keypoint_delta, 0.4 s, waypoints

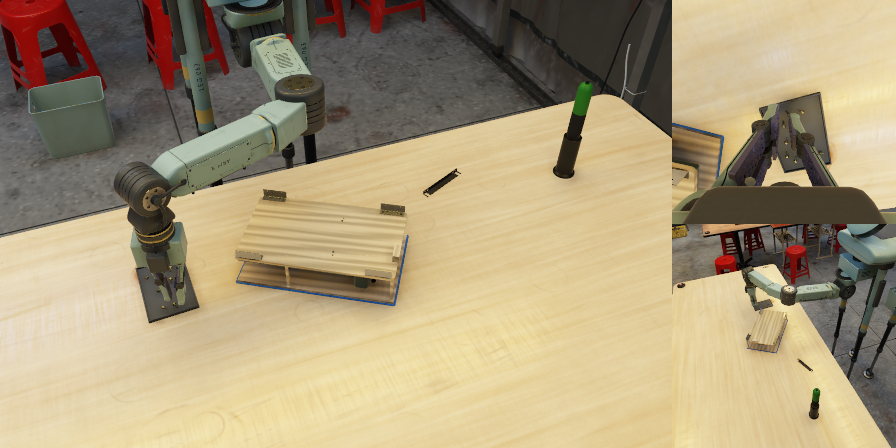R -324 901 795, 0 100 1, -99 0 -10, 12. Base. Camera 1713, -2 68 73, 100 3 0

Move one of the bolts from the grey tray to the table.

R496531533501500501502500497
